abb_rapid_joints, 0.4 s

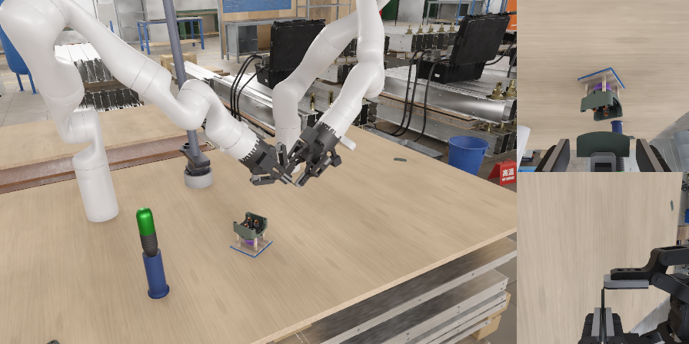R joints -4 46 -55 107 -3 15 152, 425 103 178, 0 70 -71, 0 71 70, 2. L joints -39 40 -52 119 -27 34 -71, 425 137 173, 0 -71 -71, 100 1 0, 60. Camera 1184 -330 605, -82 39 -43, 45 89 -3
T_ROB_R: MoveAbsJ [-4.2,45.9,-54.8,107.2,-3.4,14.9,151.6], vmax, fine, tool0;
T_ROB_R: g_MoveTo 1.6;
T_ROB_L: MoveAbsJ [-39.4,39.6,-51.7,118.6,-27.2,33.8,-71.4], vmax, fine, tool0;
T_ROB_L: g_MoveTo 60.2;

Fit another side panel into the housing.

T_ROB_R: MoveAbsJ [-4.8,45.6,-55.3,107.5,-3.4,15.1,151.7], vmax, fine, tool0;
T_ROB_R: g_MoveTo 0.0;
T_ROB_L: MoveAbsJ [-39.8,39.3,-51.8,118.5,-27.2,34.3,-71.3], vmax, fine, tool0;
